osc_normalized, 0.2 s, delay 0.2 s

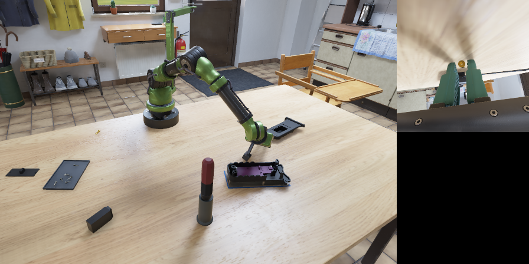R 485 -71 19, 18 74 -64, -97 23 -1, 16. Camera 453 -982 584, -22 83 -52, 96 28 3

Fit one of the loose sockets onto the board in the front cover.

[0.000, 0.000, 0.000, 0.000, 0.000, 0.000, 1.00]
